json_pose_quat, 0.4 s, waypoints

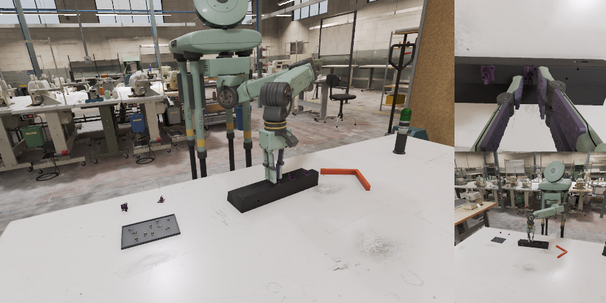R 754 -98 82, 0 0 -100, 12 -99 0, 20. Base. Camera 1373 -503 429, -87 35 -34, 39 92 -6
{"arm": {"position": [0.754, -0.098, 0.082], "rotation": [0.001, -0.998, -0.059, 0.002], "gripper": 0.020}, "base": [0.000, 0.000, 0.000]}

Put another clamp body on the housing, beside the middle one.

{"arm": {"position": [0.737, -0.100, 0.104], "rotation": [-0.001, -0.998, -0.063, -0.003]}}
